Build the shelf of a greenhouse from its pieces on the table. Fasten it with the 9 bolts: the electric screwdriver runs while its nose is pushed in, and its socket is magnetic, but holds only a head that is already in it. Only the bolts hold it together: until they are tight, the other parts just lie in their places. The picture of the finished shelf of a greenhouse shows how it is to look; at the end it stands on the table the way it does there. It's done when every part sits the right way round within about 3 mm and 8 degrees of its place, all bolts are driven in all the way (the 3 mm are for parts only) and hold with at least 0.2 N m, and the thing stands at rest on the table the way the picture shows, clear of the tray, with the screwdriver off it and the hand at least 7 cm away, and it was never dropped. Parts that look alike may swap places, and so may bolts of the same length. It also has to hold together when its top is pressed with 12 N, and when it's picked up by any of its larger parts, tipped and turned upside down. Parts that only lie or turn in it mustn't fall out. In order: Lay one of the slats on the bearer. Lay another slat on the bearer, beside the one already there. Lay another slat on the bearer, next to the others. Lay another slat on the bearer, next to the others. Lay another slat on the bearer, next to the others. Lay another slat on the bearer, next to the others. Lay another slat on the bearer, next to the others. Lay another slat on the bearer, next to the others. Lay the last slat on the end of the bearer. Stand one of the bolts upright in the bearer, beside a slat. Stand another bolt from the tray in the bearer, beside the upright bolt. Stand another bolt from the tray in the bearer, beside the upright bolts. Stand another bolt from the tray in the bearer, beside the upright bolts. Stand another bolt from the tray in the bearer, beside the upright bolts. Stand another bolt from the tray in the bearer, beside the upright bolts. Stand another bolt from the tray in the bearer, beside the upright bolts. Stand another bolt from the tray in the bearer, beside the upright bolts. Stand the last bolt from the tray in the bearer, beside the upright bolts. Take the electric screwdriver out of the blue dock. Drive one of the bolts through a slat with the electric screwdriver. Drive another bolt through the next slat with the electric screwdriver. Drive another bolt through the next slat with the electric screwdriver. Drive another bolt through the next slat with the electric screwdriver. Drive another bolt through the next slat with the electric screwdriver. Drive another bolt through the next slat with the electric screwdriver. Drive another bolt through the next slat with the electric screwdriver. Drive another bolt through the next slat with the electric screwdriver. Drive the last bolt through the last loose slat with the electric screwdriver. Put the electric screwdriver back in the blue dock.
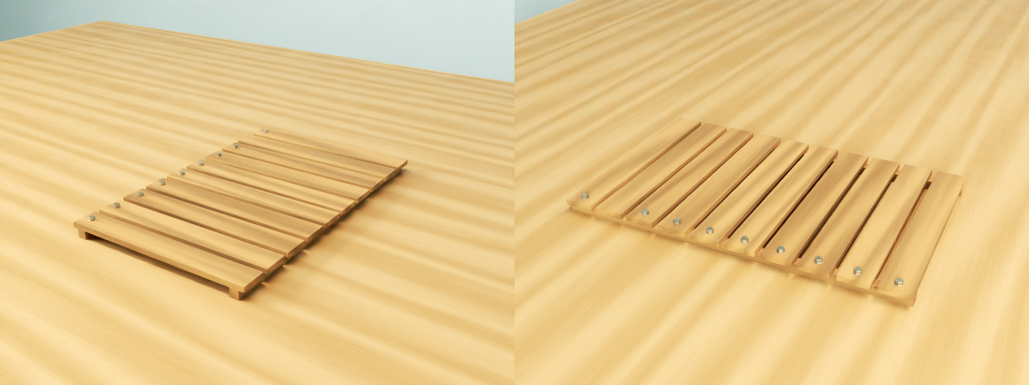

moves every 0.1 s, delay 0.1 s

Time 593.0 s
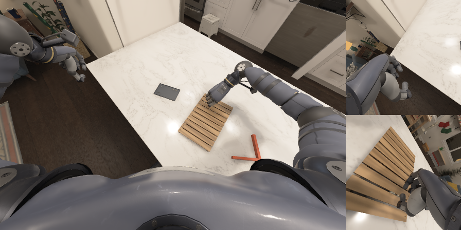C562 R552641345485597518423500436002t518534605i519559606m506543572r490540564l479539558e615584288 L415583336500600500524500403018t517476606i517430608m506456574r490460566l478461559e368570262

R461497512495539497500t500504499i500496499m500500497r500500497l501500497
R460499512495541498500t499497503i499503503m500500502r500500502l500500502
R459500512494542499500t499496503i499504503m500500502r500501503l500500502
R458500513494543500500m500501503
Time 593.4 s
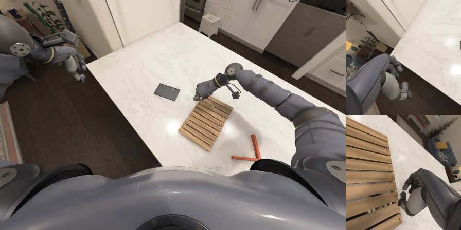C562 R538640349498599515402501482000t518536605i518558607m506543571r490540563l479539558e614586289 L415583336500600500524500403018t517476606i517430608m506456574r490460566l478461559e368570262

R458499513494542501500m500500502r500500502l500500501
R460499512495541502500m500500502l500500501
R460500513495543503500
R459502513495544504500
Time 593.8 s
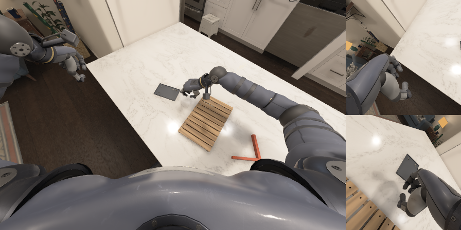C562 R519640354503600504413500549004t517533607i518561608m506543574r490540566l479539559e604592295 L415583336500600500524500403018t517476606i517430608m506456574r490460566l478461559e368570262

R460501514496543504500
R462500514497541504500
R461500514497542505500e450522510
R459501514498544506500
